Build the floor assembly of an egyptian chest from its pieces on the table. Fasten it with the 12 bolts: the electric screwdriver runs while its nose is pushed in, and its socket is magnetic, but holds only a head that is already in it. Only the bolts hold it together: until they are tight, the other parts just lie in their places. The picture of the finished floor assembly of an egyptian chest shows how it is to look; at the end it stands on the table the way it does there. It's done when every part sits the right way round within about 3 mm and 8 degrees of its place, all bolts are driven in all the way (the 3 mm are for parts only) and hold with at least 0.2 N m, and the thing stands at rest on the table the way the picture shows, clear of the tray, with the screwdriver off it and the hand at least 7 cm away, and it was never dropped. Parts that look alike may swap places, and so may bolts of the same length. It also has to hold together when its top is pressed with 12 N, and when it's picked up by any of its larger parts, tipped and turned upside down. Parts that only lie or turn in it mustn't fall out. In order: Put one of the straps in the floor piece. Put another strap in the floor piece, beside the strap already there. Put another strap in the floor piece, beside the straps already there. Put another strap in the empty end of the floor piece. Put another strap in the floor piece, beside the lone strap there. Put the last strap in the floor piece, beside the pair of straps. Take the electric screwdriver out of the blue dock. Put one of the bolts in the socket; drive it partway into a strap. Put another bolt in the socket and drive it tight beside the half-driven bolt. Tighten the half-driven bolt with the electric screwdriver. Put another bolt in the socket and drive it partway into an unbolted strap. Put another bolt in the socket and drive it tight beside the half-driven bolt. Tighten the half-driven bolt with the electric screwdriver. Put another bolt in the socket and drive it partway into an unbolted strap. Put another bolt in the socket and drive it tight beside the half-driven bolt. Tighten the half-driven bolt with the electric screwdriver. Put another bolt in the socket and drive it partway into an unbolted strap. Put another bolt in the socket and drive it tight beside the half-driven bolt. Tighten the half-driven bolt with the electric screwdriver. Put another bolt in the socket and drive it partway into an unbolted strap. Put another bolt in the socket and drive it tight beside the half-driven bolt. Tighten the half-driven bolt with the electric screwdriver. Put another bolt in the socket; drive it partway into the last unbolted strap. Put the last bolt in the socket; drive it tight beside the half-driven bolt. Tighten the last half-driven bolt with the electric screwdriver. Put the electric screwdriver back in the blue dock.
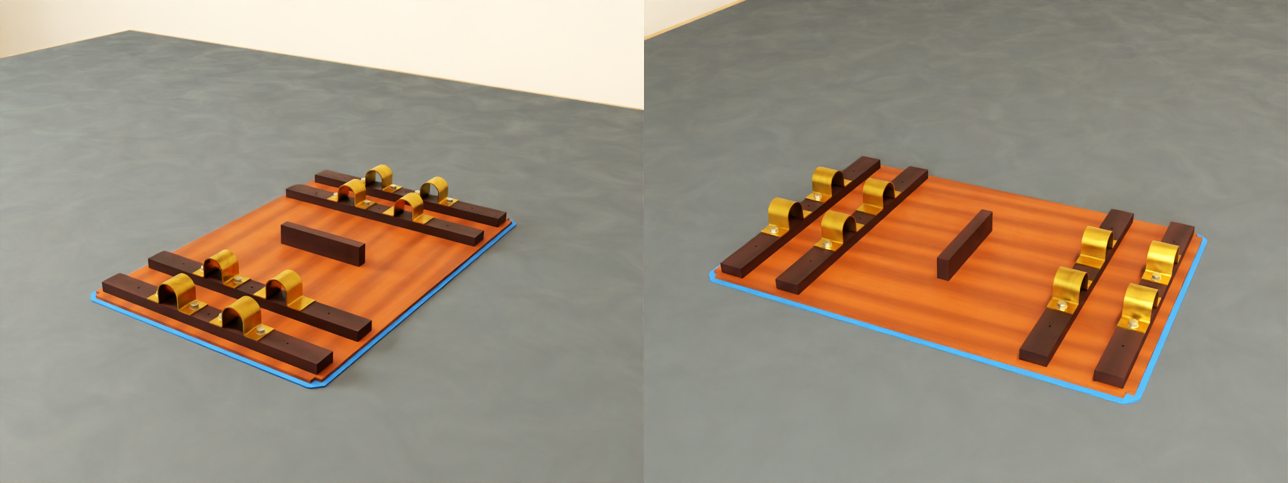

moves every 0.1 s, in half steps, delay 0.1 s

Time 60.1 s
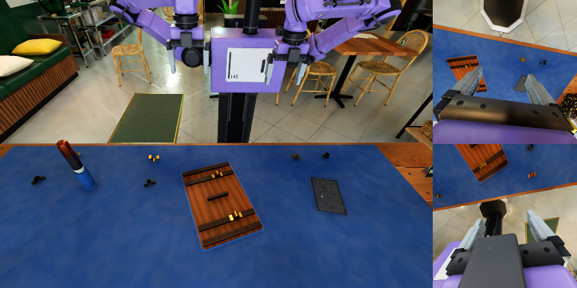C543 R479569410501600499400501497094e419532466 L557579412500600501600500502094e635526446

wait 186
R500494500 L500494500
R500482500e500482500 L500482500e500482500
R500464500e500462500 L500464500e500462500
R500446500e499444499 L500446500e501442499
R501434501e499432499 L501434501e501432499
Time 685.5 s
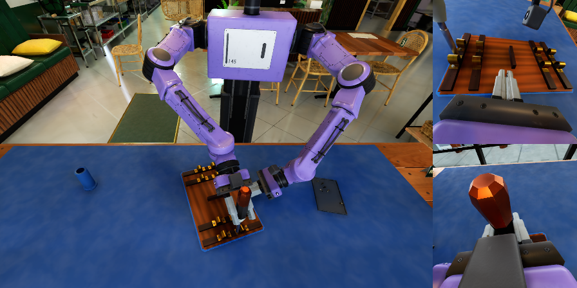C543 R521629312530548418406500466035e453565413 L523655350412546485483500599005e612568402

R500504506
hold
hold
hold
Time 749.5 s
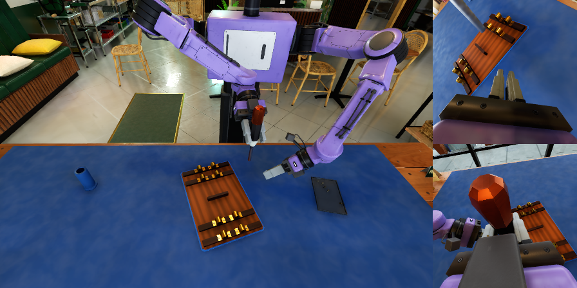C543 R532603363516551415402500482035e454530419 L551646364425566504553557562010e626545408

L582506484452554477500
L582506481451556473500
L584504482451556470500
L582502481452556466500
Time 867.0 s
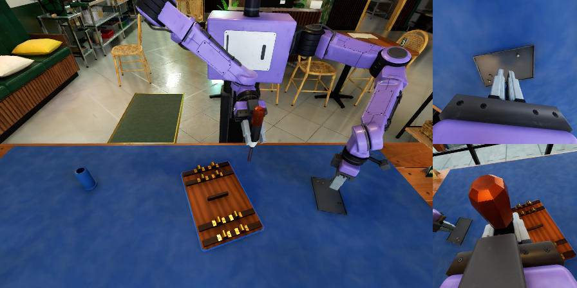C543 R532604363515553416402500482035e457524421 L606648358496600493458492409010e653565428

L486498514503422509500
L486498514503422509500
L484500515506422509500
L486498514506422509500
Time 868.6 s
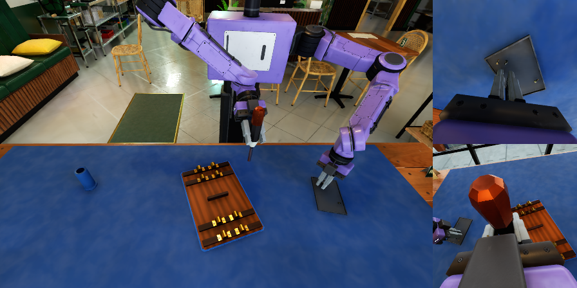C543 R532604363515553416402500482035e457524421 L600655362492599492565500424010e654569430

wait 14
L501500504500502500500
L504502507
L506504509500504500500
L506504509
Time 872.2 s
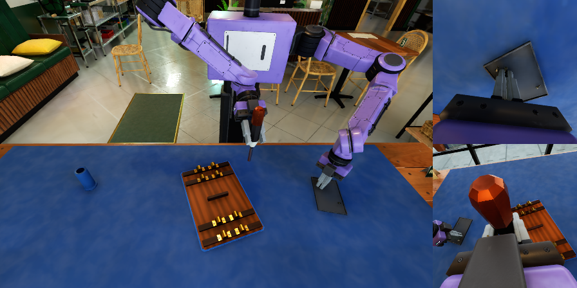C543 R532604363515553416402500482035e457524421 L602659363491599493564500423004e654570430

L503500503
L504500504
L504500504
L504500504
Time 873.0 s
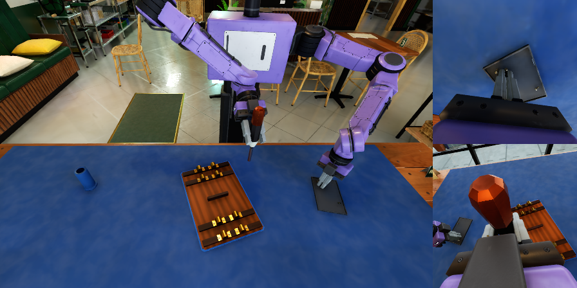C543 R532604363515553416402500482035e457524421 L603659364491599493564500423004e655570431

L499508501
L500500500
hold
hold
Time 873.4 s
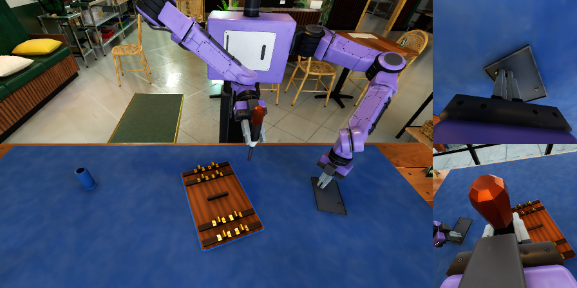C543 R531604363515553416402500482035e457524421 L603659364492599492564500423004e655570431

hold
hold
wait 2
L499500501500500500497
hold
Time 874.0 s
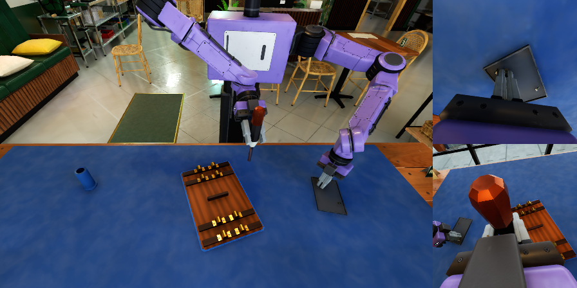C543 R532604363515553416402500482035e457524421 L603659364491599493564500423003e655570431

hold
hold
hold
L500498500500500500509
L500494500
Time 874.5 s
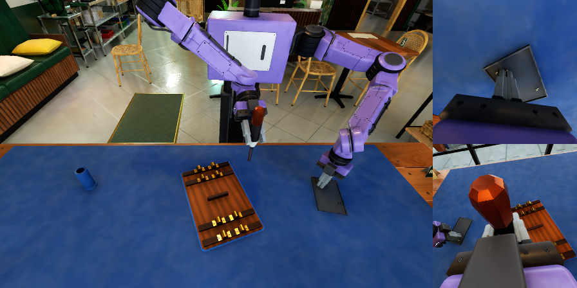C543 R532604363515553416402500482035e457524421 L603659364492599493564500423002e655570431

L500486500500500500509
L500480500500500500509
L500482500
L500490500500500500509
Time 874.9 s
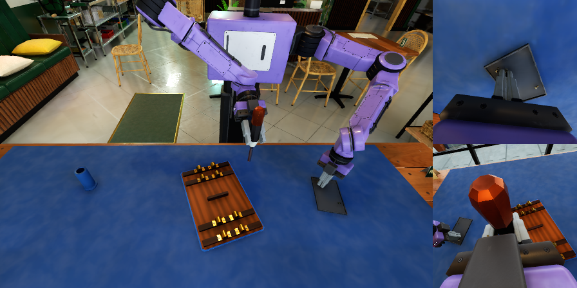C543 R532604363515553416402500482035e457524421 L602657364491599493564500423003e655569432

hold
hold
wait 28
L501496501
L500484500
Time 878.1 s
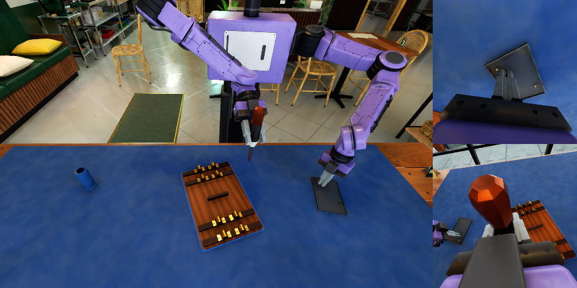C543 R532604363515553416402500482035e457524421 L603656364491599493564500423003e655569432

L499468501499502501500
L490458501497514506500
L482458504496528510500
L473470504491546514500
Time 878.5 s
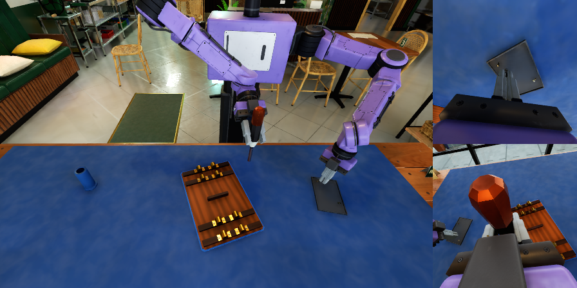C543 R532604363515553416402500482035e457524421 L601650364488599492558500419003e657567433

L466482505487560518500
L460492505483568520500
L459496504479570521500
L459496504476570521500
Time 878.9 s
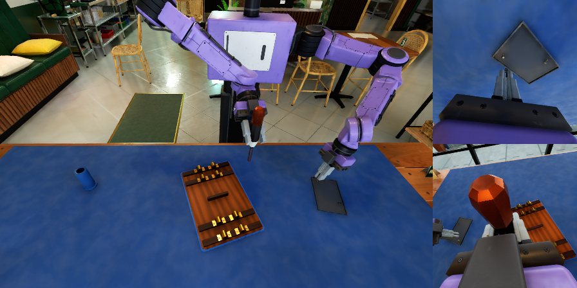C543 R532604363515553416402500482035e457524421 L595648365475596490525497403003e658567435

L460496505472570522500
L460494505469568522500
L460496505467566521500
L459494504464566521500
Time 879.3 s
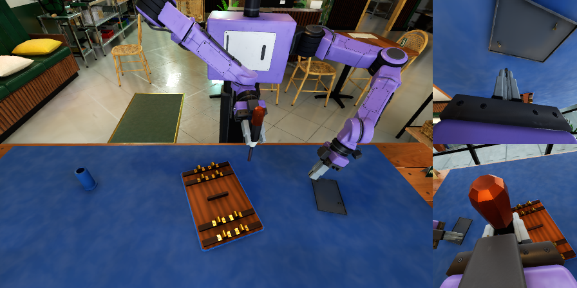C543 R532604363515553416402500482035e457524421 L588647367458590487486480403003e659568437

L460496505462564521500
L460496505459562521500
L460496505455560519500
L460496505452558519500
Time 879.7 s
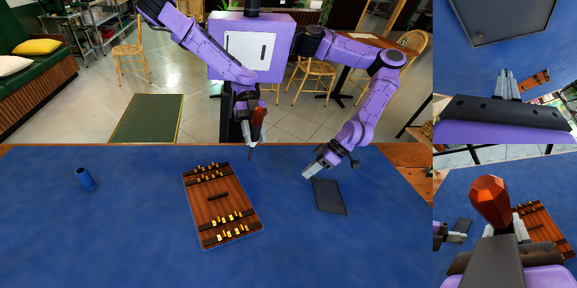C543 R532604363515553416402500482035e457524421 L582646367445582486459459418003e659569438

L460494505450558518500
L462492507449556519500
L462492507446554519500
L462490507443550519500
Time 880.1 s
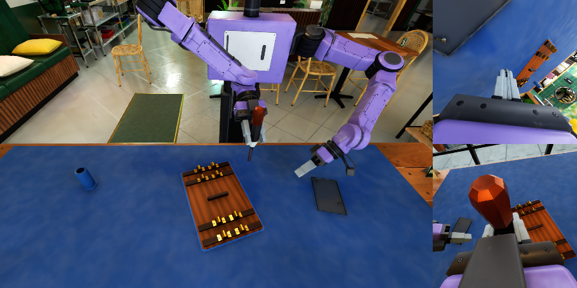C543 R532604363515553416402500482035e457524421 L575645369430570485442432456003e659572439

L463490505440548519500e497532508
L463490505439546518500
L462492507436544518500
L462492507435540516500
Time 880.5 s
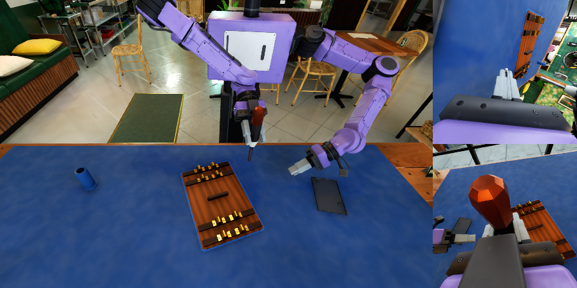C543 R532604363515553416402500482035e457524421 L568644370419556484443418500003e658577440

L463494505433538518500
L465492507433534518500
L463492508431532518500
L465490507429528516500
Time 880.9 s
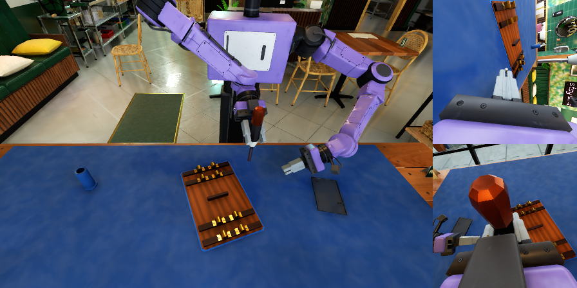C543 R532604363515553416402500482035e457524421 L562643370410541483456421543003e657584441

L463490508428528518500
L465490507428524518500
L465492507425520518500
L463492505425516518500
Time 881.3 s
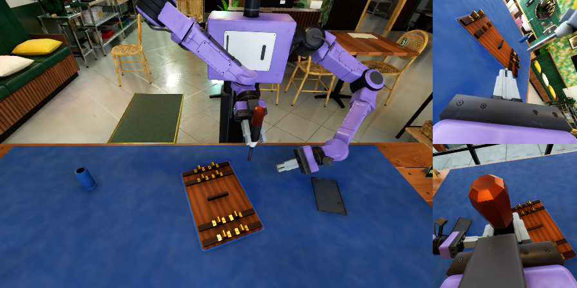C543 R532604363515553416402500482035e457524421 L556642371404524483472444578003e653592442

L465492504425514518500
L463492505429510516500
L462492504435508514500
L453492501445504512500
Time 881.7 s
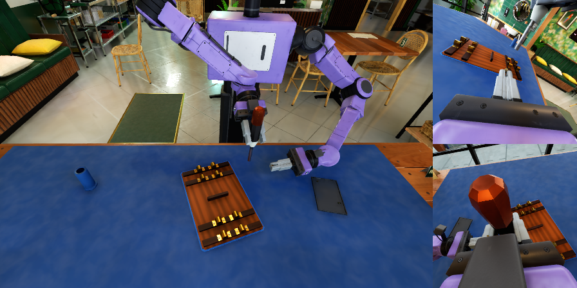C543 R532604363515553416402500482035e457524421 L550640371402507483482479596003e648601444

L446492497456502510500
L436492495470502507500
L431494492483500503500
L431494492
